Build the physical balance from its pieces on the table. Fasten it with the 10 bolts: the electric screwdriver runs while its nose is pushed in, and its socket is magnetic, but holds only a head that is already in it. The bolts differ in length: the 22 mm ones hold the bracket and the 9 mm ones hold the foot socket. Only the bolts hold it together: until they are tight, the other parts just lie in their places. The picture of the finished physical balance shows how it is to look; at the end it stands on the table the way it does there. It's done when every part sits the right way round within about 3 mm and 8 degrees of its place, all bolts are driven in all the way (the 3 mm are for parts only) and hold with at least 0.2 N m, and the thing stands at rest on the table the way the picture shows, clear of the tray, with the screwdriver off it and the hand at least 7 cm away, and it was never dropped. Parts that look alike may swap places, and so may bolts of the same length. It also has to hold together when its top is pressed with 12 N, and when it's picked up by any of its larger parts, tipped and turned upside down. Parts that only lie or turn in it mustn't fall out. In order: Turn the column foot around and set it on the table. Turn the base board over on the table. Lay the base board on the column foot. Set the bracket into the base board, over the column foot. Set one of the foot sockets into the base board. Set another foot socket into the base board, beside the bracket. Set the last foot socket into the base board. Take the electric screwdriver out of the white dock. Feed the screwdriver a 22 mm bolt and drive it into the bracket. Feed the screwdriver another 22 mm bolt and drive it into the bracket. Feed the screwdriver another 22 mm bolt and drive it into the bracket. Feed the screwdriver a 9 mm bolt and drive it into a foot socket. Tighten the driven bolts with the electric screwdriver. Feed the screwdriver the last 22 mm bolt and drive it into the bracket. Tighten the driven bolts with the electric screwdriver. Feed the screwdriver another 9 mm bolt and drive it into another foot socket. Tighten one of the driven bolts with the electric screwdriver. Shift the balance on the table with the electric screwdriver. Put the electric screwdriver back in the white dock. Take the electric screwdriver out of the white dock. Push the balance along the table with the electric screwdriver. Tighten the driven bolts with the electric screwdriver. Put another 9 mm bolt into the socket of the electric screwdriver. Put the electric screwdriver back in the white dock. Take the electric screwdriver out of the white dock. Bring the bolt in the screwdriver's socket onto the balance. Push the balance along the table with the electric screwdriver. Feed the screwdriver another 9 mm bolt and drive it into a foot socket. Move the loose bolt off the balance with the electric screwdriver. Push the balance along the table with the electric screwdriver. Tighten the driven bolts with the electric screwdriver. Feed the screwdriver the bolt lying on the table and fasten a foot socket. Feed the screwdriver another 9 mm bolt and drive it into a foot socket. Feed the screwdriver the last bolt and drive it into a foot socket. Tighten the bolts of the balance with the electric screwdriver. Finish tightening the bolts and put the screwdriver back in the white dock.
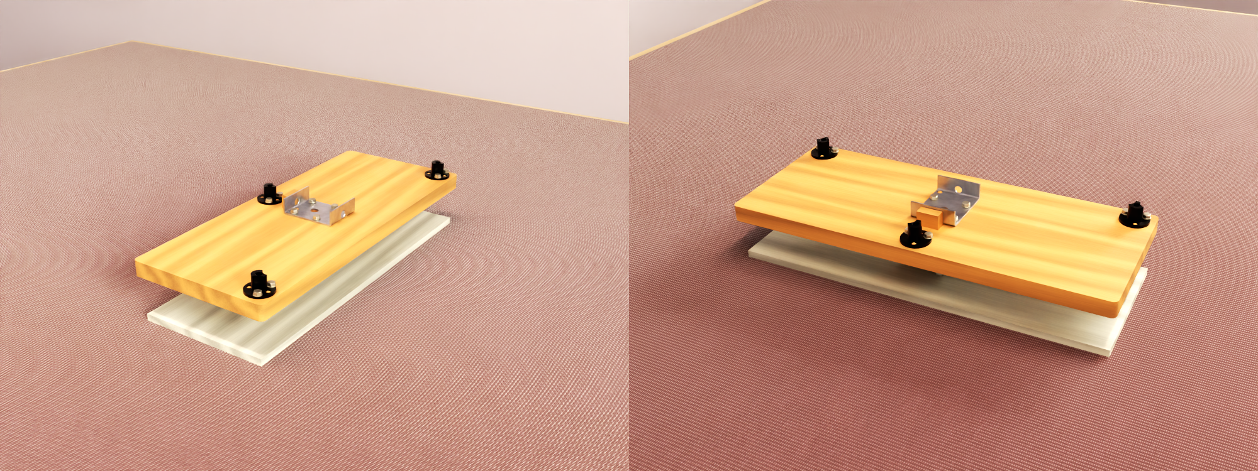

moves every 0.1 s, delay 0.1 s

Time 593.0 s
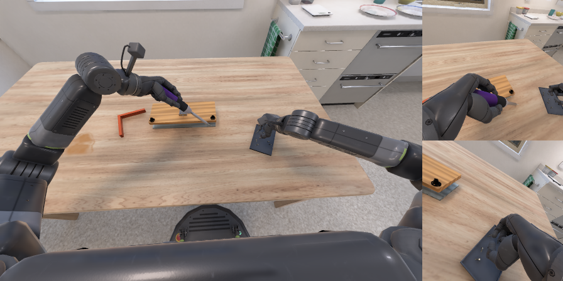C557 R560628344485599501506500600001t517535606i518559608m506543574r490541566l478539560e629571274 L472587350559580488501484401022t520472624i524435626m505436625r490457556l478458551e390583282 E497553

R549494506500501491500 L495473529503502530500
R541494505500500493500 L495478529503501531500
R531494503500500494500 L495483527503501530500
R521495501500500496500 L496490524502501526500
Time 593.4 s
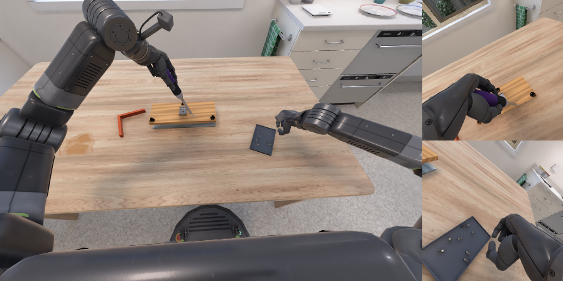C557 R578626347496600500506500600001t517535606i518559608m506543574r490541566l478539560e633565266 L468577362521597489505488401022t520472624i524435626m505436625r490457556l478458551e401567298 E497553

R513497500500501497500 L497498520502501521500
L498504514502501515500
L498507509501501510500
L499508504
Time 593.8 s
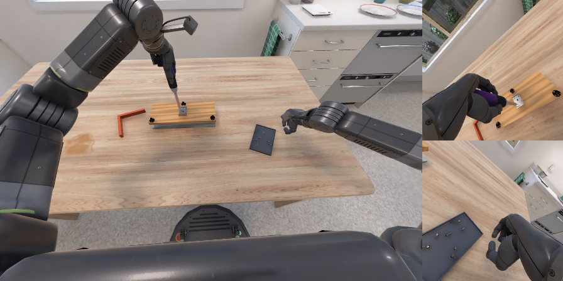C557 R583625347499600500507500600001t517535606i518559608m506543574r490541566l478539560e634563264 L466577369494599491507491401022t520472624i524435626m505436625r490457556l478458551e411558305 E497553

L499507501
L499505499
hold
hold
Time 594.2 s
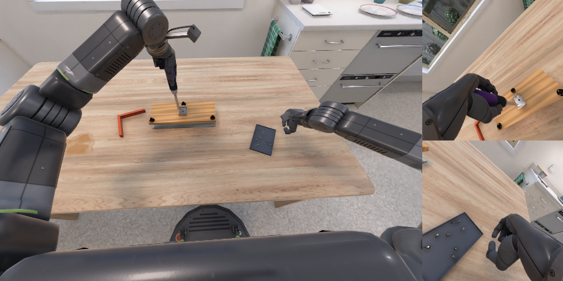C557 R583625347500600500507500600001t517535606i518559608m506543574r490541566l478539560e634563264 L466581370492599491506492401022t520472624i524435626m505436625r490457556l478458551e412559306 E497553

L499498499
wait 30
L499499500
L498499501
L498499501
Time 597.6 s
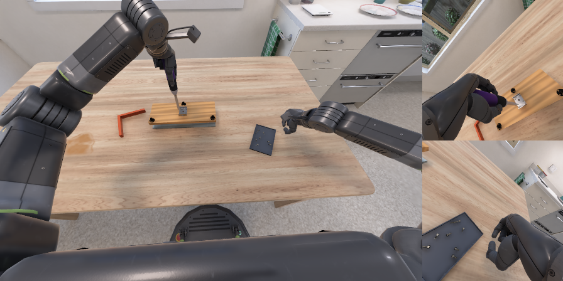C557 R583625347500600500507500600001t517535606i518559608m506543574r490541566l478539560e634563264 L466581371492599491506492401022t520472624i524435626m505436625r490457556l478458551e412559306 E497553

L498499501
hold
hold
hold
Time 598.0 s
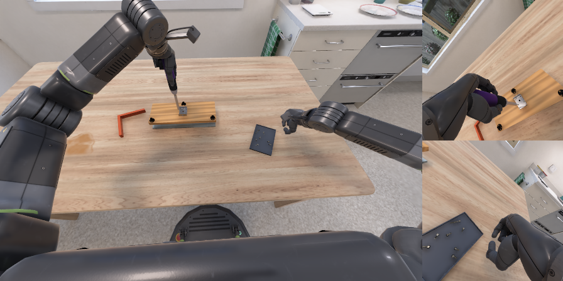C557 R583625347500600500507500600001t517535606i518559608m506543574r490541566l478539560e634563264 L466581371492599491506492401022t520472624i524435626m505436625r490457556l478458551e412559306 E497553

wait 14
Lt499477492
hold
hold
hold
hold
hold
hold
hold
hold
hold
hold
hold
L500498498
hold
hold
L499498498
hold
hold
hold
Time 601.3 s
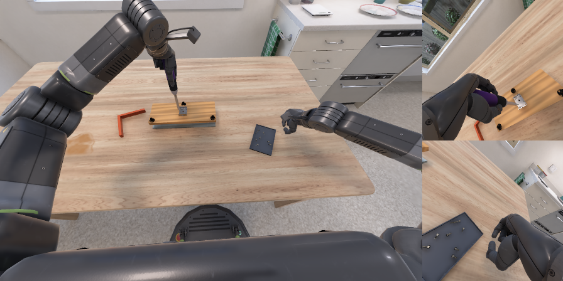C557 R583625347500600500507500600001t517535606i518559608m506543574r490541566l478539560e634563264 L466581371492599491506492401022t520472624i524435626m505436625r490457556l478458551e412559306 E497553

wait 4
L499498499
hold
hold
Li499512496
hold
hold
hold
Li497511497
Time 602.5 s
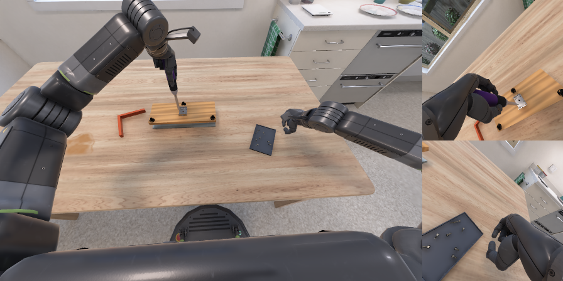C557 R583625347500600500507500600001t517535606i518559608m506543574r490541566l478539560e634563264 L466581371492599491506492401021t520472624i525435625m505436625r490457556l478458551e412559306 E497553

hold
hold
Li498512496
hold
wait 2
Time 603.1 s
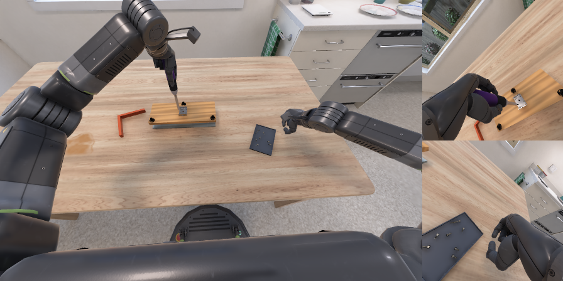C557 R583625347500600500507500600001t517535606i518559608m506543574r490541566l478539560e634563264 L466581371492599491506492401021t520472624i525435625m505436625r490457556l478458551e412559306 E497553

hold
hold
hold
hold
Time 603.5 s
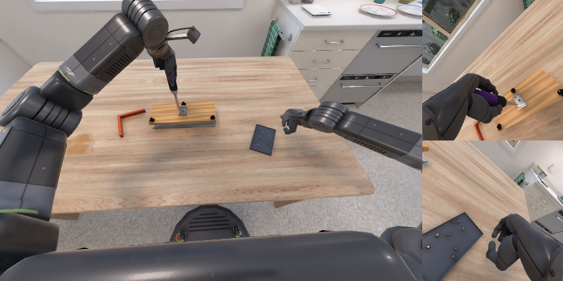C557 R583625347500600500507500600001t517535606i518559608m506543574r490541566l478539560e634563264 L466581371492599491506492401021t520472624i525435625m505436625r490457556l478458551e412559306 E497553

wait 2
L499498499
L498499500
L498500500
L498501499
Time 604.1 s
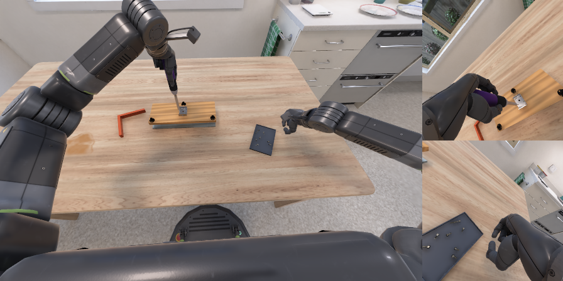C557 R583625347500600500507500600001t517535606i518559608m506543574r490541566l478539560e634563264 L466581371492599491506492401021t520472624i525435625m505436625r490457556l478458551e412559306 E497553

L499501498
L499501498
L499502499
hold
